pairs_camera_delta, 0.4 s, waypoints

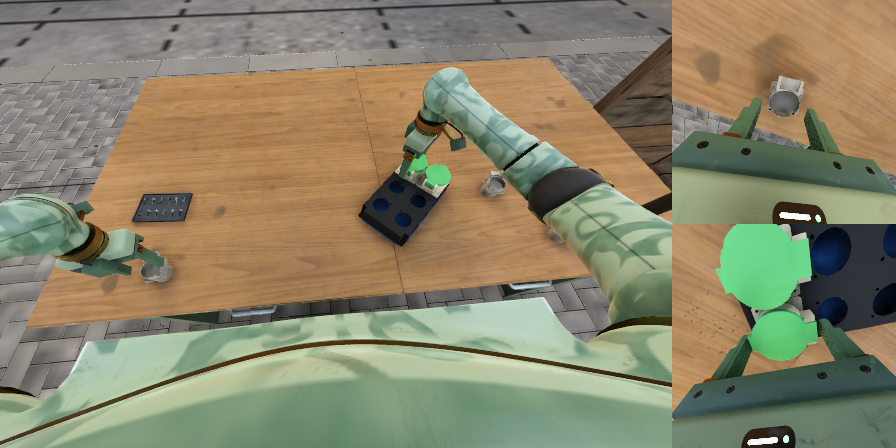R 220 -175 641, 0 46 89, -65 67 -35, 93. L -444 95 512, 0 45 89, 96 -26 13, 60. Base. Camera 574, 0 -45 -89

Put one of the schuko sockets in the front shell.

R: position x=+0 y=+0 z=-1 rotation rx=-0.7 ry=-0.4 rz=+0.2 | L: position x=+0 y=+5 z=+11 rotation rx=+0.0 ry=-0.2 rz=+0.6 | base forward=+0 left=+0 turn_left=+0.0
